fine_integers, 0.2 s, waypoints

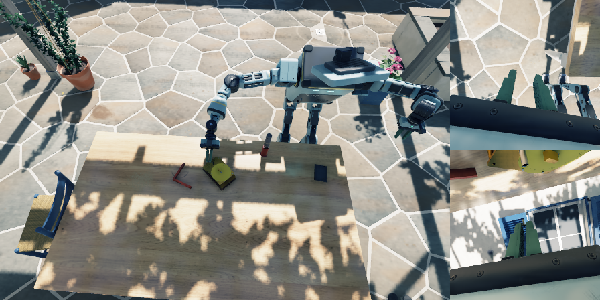R 599 -694 928, 95 -1 -31, 1 100 1, 6. L 441 394 1039, 15 0 -99, -23 -97 -3, 30. Base. Camera 1254 -565 2187, -50 -3 -86, -6 100 0
59902,-69394,92757,177,18840,-16,617,44091,39442,103948,-30953,3587,-2273,3017,0,0,0

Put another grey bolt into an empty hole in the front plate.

60037,-69435,90214,176,18344,-4,18,44096,39443,103938,-30935,3560,-2453,3017,30,-45,0
